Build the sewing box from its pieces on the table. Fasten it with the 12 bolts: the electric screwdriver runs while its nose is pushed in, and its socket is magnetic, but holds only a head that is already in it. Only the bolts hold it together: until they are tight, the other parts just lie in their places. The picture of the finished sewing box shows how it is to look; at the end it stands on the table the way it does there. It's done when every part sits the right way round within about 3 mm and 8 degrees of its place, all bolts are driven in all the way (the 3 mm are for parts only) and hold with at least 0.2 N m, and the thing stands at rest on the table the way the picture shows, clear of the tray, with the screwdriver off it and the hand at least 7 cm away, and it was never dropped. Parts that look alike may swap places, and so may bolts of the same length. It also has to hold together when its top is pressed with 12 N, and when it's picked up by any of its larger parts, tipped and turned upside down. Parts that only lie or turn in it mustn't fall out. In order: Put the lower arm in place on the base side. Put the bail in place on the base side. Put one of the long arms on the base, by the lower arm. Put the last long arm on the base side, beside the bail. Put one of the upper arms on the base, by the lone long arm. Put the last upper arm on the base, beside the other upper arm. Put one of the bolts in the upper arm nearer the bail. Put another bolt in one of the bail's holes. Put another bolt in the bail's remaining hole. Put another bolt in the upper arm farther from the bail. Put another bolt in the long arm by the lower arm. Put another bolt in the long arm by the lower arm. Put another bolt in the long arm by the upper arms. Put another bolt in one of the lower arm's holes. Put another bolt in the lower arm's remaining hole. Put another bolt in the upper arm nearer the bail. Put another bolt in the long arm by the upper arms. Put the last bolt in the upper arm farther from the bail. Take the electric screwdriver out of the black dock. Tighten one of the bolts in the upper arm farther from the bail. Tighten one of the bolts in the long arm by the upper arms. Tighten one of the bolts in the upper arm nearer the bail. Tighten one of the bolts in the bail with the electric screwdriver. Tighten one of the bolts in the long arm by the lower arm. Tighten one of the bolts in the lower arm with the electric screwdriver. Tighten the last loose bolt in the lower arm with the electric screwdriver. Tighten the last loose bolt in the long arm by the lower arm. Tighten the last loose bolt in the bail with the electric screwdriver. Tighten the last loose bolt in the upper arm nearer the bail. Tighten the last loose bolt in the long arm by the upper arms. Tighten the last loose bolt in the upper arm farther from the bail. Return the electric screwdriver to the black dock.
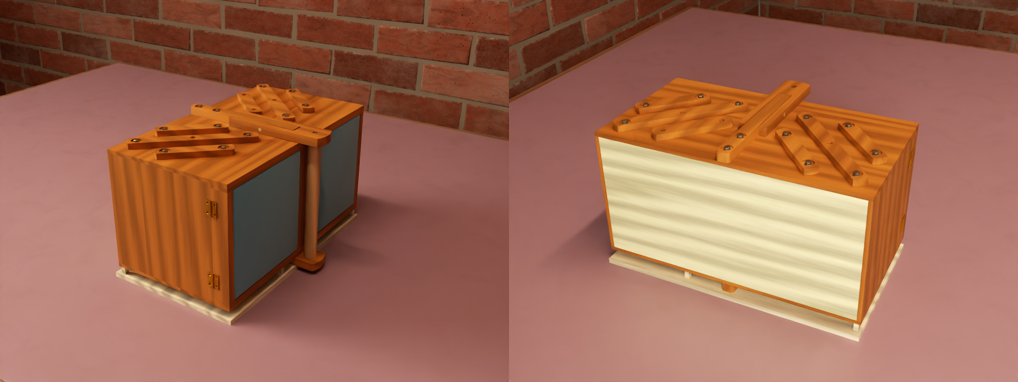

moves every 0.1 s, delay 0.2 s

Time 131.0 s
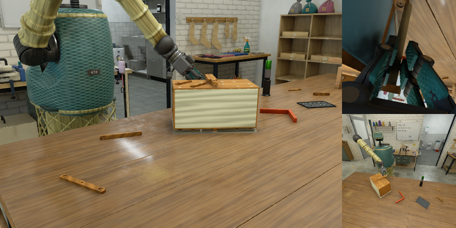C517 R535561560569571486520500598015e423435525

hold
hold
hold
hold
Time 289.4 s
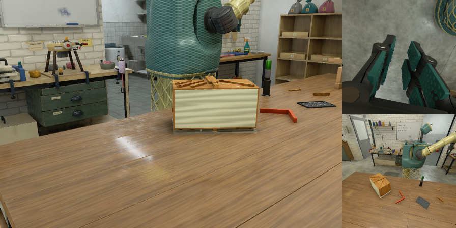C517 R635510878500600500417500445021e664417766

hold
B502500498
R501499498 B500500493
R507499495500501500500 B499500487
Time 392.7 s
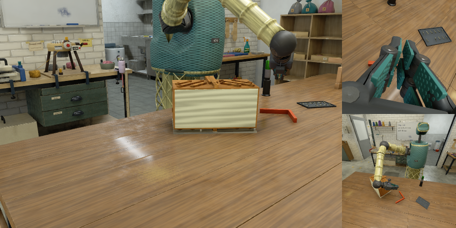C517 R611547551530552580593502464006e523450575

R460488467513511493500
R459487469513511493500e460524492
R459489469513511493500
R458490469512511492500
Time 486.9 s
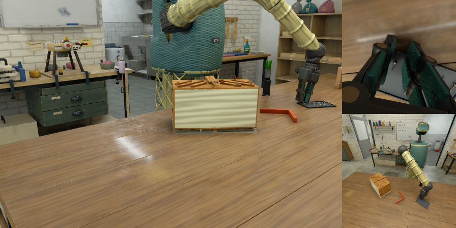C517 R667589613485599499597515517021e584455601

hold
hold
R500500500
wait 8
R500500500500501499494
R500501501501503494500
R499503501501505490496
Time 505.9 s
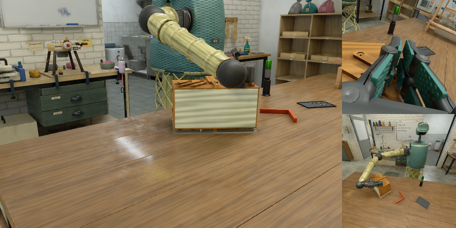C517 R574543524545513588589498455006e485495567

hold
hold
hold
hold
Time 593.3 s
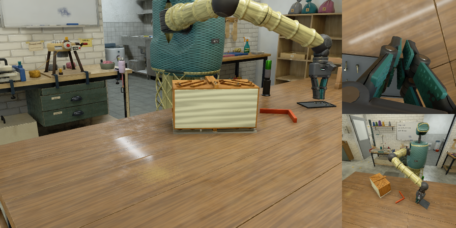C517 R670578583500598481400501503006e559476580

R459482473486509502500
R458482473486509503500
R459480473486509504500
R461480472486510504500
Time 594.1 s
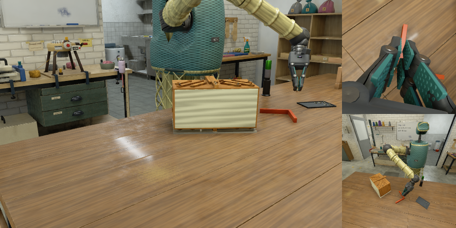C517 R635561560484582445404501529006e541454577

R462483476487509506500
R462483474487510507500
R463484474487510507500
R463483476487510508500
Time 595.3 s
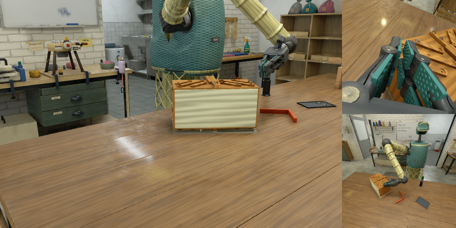C517 R588540528440533427423501564006e534441581

R482498483494506507500
R490505489496503504500
R496511495
R500510499
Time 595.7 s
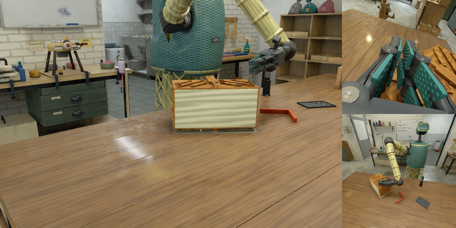C517 R578536519429517432431501572006e542438585

R501506500500500501500
hold
hold
hold
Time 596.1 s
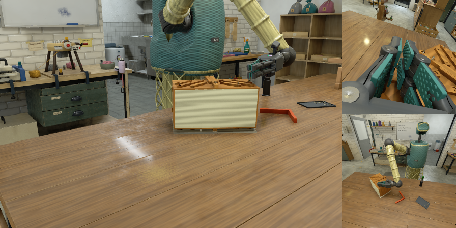C517 R576540518428515432431501573006e543441584

hold
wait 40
R500501500
R501502499
R501503499
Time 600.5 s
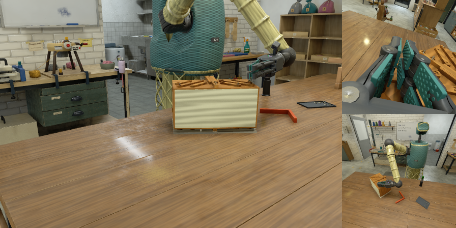C517 R576540517428515432431501573006e544441584

R501503499
hold
R500502500
hold
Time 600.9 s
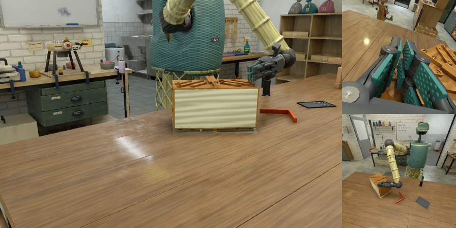C517 R577542517428514432431501573006e544442583

R500502500
hold
R501501501
R501502501
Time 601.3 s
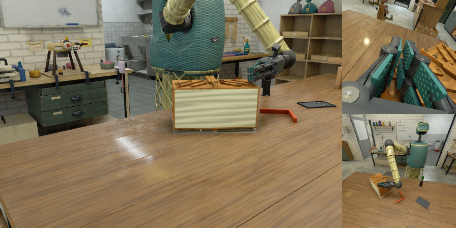C517 R577543517428514432431501573006e544443583

hold
R500502500
R500504500
R500505500
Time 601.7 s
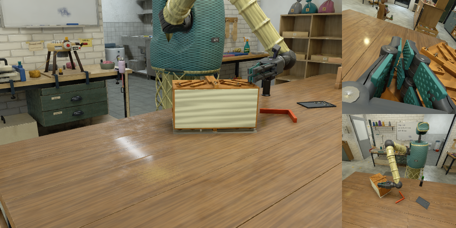C517 R577543517428514432431501573006e545444583

hold
R500500500
hold
hold
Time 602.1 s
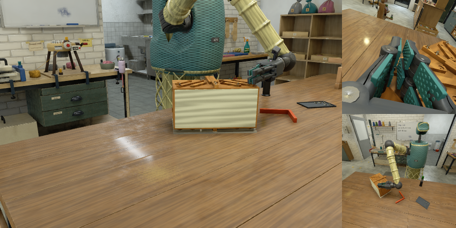C517 R577545517428514432431501573006e545445583

hold
hold
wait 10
R500500500500500500506
hold
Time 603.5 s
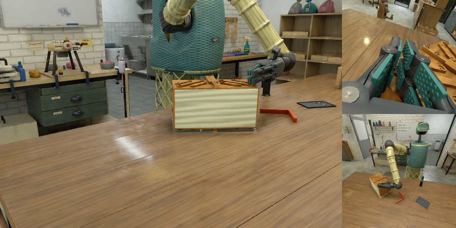C517 R577545517428515432431501573006e545445583

R500500501
hold
R501499501
R502490502500500499500
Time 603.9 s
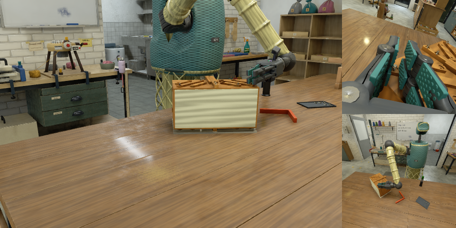C517 R577545517428515432431501573012e545445583

R505480503501499499500
R514482512504496496505
R524494522507493493500
R531503529509491492500
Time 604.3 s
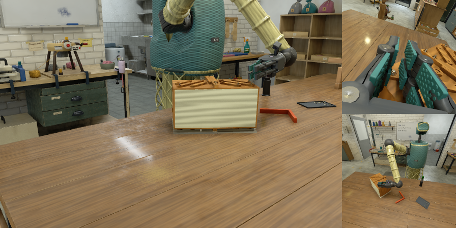C517 R578540518429517431430501572012e544441584

R534507531511491491500
R536507533512490491500
R536507532512490491504
R536509532512490491500
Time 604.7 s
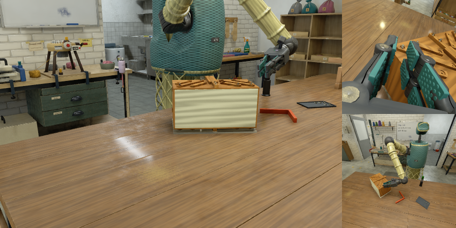C517 R592541530442535426422501562017e542436585

R537511531513490492500
R538513530514489493500
R538514529514489493500
R536514528513490493500
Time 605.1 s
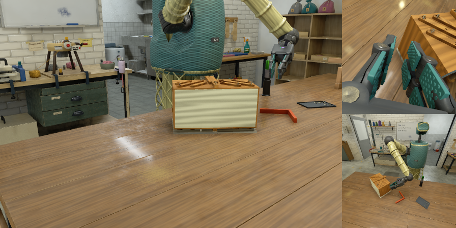C517 R608545544458554427413501550021e541435586

R534513528513490494500
R529510523511492495500
R523508518509494497500
R517506514507495498500
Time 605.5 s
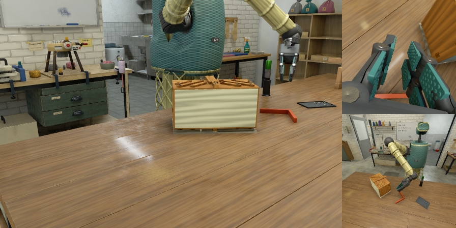C517 R623550556474570434407500537021e542437585

R514505512506496498500
R519508515507495497500
R526512520509493497500
R533515526512491497500
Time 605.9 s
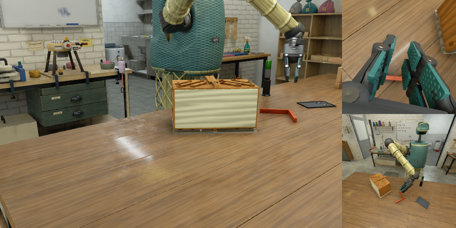C517 R630553562481577440405500530021e543440584

R536516529514490497500
R537517530514490497500
R538519530514490497500
R538521530515490498500
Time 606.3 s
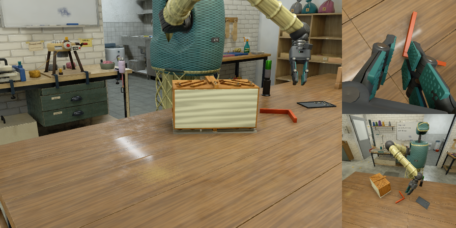C517 R644559573491588453402500518021e547446583

R538522530515490498500
R539523530514490499500
R539524530514490499500
R539525530514491500500
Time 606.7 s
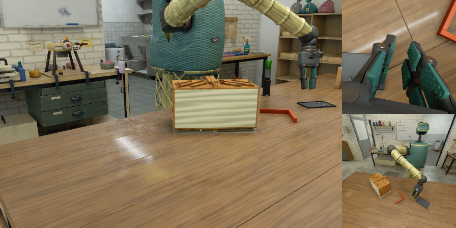C517 R661568586499596471400500503021e555457582

R537525528514491500500
R532524525512492500500
R526523521509493500500
R517520513506496500500
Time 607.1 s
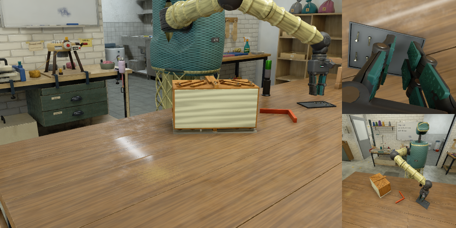C517 R677579598500600491401499490021e566471584

R508517505503498500500
R502511499
R500507499
hold
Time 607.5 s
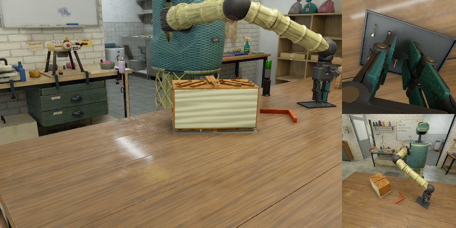C517 R683587603500600499401500484021e573482587

R500501500
hold
hold
hold
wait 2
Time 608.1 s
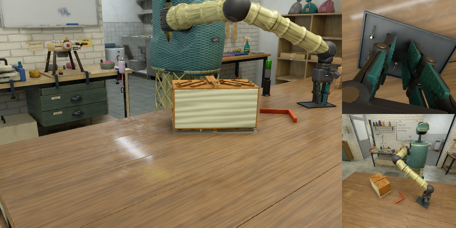C517 R683588602500600499401500484021e573483587

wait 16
R500500500500500500490
R500502500
R500505500
R500506500
R500505499
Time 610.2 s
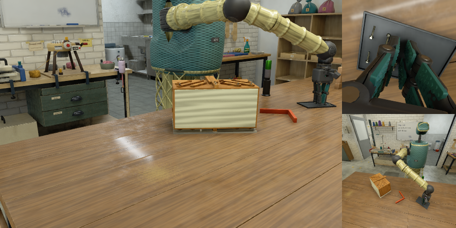C517 R683588602500600499401500484012e573483587

R500503499
R500503500
R500504500
hold
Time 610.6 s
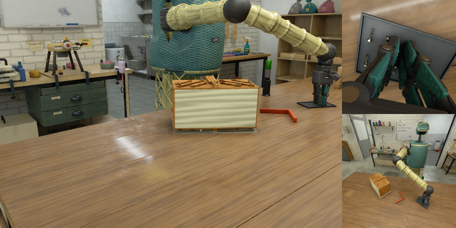C517 R683590602500600499401500484011e574485587

hold
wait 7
R500502500500500500494
R500502500500500500494
R500502500499500500494
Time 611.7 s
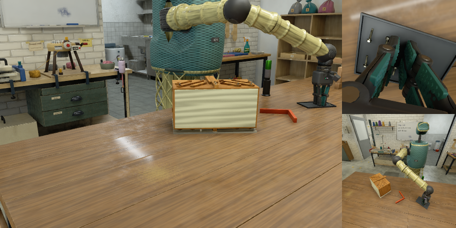C517 R683591602500600499401500484011e574485587

hold
hold
hold
hold
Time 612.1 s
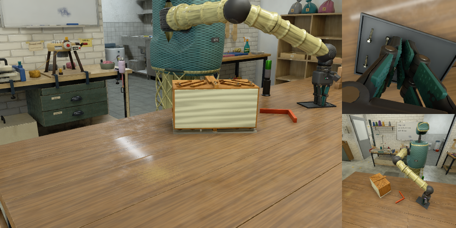C517 R683591602500600499401500484006e574485587

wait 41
R499498500
R498487500
R493476498498500500500
R481473492496502499500e480477490
R469475485493503499500
R463477481492504499500
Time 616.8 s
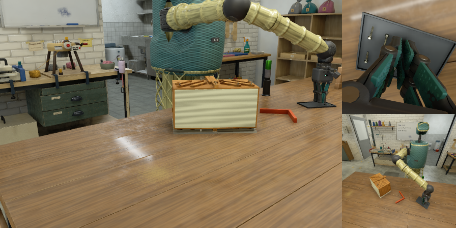C517 R682586602500600497401500484006e572481586

R461477482491504499500
R461475483490504499500
R459474483490504499500
R458474482491504499500
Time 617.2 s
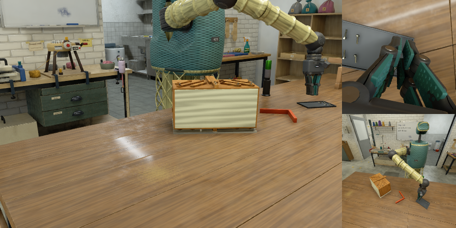C517 R667576595502599486401501490006e559468581

R457475481491505500500
R457477481490505500500e466475498
R458480481490505500500
R458481480490505501500
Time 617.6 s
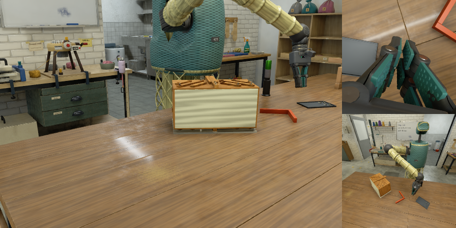C517 R649565587503596472400502496006e544454578

R457480480490505501500
R456481482489505501500
R456481482489505501500
R455483480489505501500
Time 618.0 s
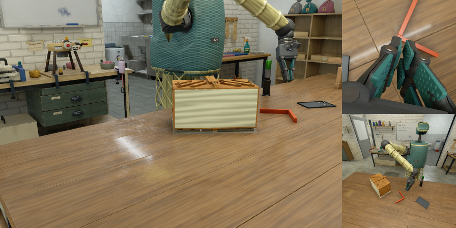C517 R631556579501591458400502502006e529444578

R455484479489505501500
R455485479490505501500
R458486481490505501500e469491502
R465489484491505502500
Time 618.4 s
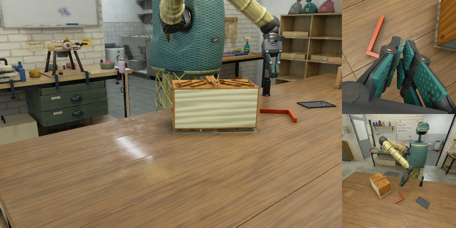C517 R612549570498583444400503509006e514436580

R474491488493504502500
R481493491495503501500
R481492492495503501500
R473491489494503502500
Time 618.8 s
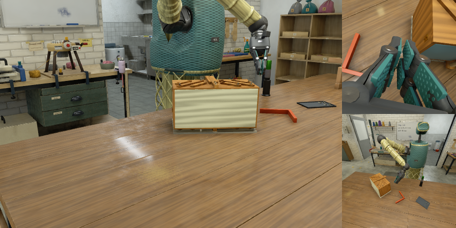C517 R596544564493575435401503514006e503433581

R465490487492504502500
R459490485490505501500
R456490483489505502500
R455489481489506502500
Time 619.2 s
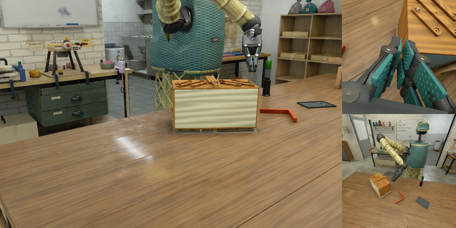C517 R585540559489569429402503519006e495431582

R455489481489506503500
R454490482489506503500
R453491483489506503500
R455493483490506503500
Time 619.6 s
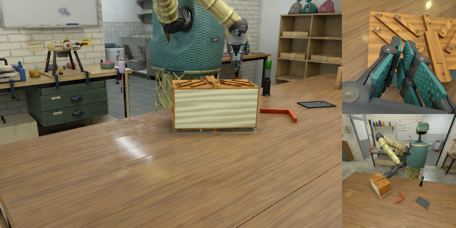C517 R566536551482557420403505525006e482430584

R457495483490506503500
R456497482489506504500
R455498481489506504500
R456499481489506504500
